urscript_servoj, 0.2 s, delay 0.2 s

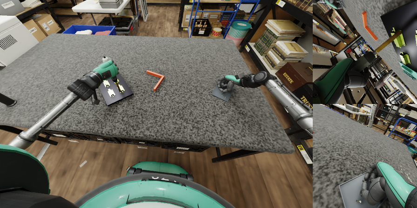R joints 45 46 -37 66 77 -48 -6, 617 -322 -2, -4 31 -95, 99 14 0, 2, tips 17 35 106, 19 59 108, 6 44 74, -10 40 66, -21 39 60. L joints 3 51 -10 118 -2 -22 -42, 581 302 174, 90 43 -8, -43 90 12, 0, tips 35 -64 103, 21 -39 66, 5 -38 66, -9 -34 62, -22 -32 59. Torso joints 231. Base. Camera 135 8 509, 55 7 -83, 10 -99 -1
servoj([0.7899, 0.7971, -0.6533, 1.1481, 1.3471, -0.8402, -0.1045]) # right
rq_move(250) # right
set_thumb([0.017, 0.035, 0.106]) # right
set_index([0.019, 0.059, 0.108]) # right
set_middle([0.006, 0.044, 0.074]) # right
set_ring([-0.010, 0.040, 0.066]) # right
set_little([-0.021, 0.039, 0.060]) # right
servoj([0.0600, 0.8869, -0.1739, 2.0677, -0.0299, -0.3821, -0.7363]) # left
rq_move(255) # left
set_thumb([0.035, -0.064, 0.103]) # left
set_index([0.021, -0.039, 0.066]) # left
set_middle([0.005, -0.038, 0.066]) # left
set_ring([-0.009, -0.034, 0.062]) # left
set_little([-0.022, -0.032, 0.059]) # left
set_torso([0.231])
set_base([0.000, 0.000, 0.0000])

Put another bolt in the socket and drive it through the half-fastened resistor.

servoj([0.7890, 0.7947, -0.6540, 1.1447, 1.3444, -0.8366, -0.1020]) # right
rq_move(254) # right
set_thumb([0.017, 0.038, 0.105]) # right
set_index([0.019, 0.056, 0.107]) # right
set_middle([0.006, 0.044, 0.072]) # right
set_ring([-0.010, 0.040, 0.064]) # right
set_little([-0.020, 0.039, 0.057]) # right
servoj([0.0528, 0.8627, -0.1718, 2.0553, -0.0551, -0.3662, -0.7415]) # left
set_thumb([0.034, -0.065, 0.102]) # left
set_index([0.022, -0.047, 0.058]) # left
set_middle([0.006, -0.045, 0.059]) # left
set_ring([-0.010, -0.041, 0.054]) # left
set_little([-0.023, -0.041, 0.047]) # left
set_base([0.000, 0.000, 0.0003])
